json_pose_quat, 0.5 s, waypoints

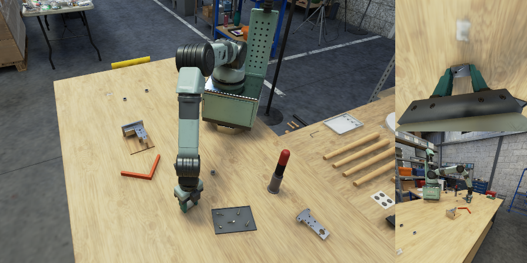R 541 -26 16, 0 0 -100, -85 52 0, 42. Camera 1030 166 841, -71 -24 -66, -32 95 1
{"arm": {"position": [0.541, -0.026, 0.016], "rotation": [0.001, 0.489, -0.872, 0.001], "gripper": 0.042}}

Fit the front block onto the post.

{"arm": {"position": [0.515, -0.062, 0.079], "rotation": [0.000, 0.482, -0.876, 0.001], "gripper": 0.032}}
